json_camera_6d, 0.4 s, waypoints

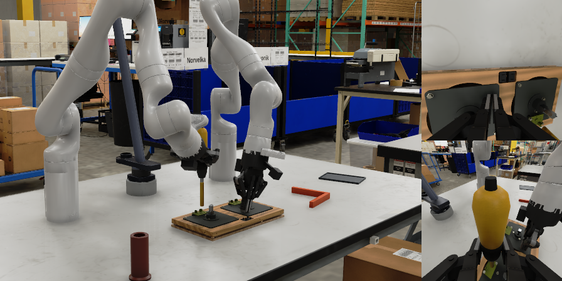R -26 54 1564, 23 33 92, 97 5 -26, 30. L 100 176 1623, -19 98 -1, -68 -14 -72, 4. Camera 1275, 1 -98 -18
{"right": {"position": [-0.026, 0.054, 1.564], "rotation": [0.133, -0.944, 0.303, 0.965, 0.054, -0.256], "gripper": 0.030}, "left": {"position": [0.100, 0.176, 1.623], "rotation": [0.708, 0.127, -0.694, -0.680, -0.139, -0.720], "gripper": 0.004}}

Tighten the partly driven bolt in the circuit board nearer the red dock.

{"right": {"position": [-0.048, 0.051, 1.558], "rotation": [0.132, -0.945, 0.300, 0.966, 0.054, -0.254], "gripper": 0.000}, "left": {"position": [0.099, 0.181, 1.625], "rotation": [0.708, 0.130, -0.695, -0.681, -0.136, -0.719], "gripper": 0.007}}
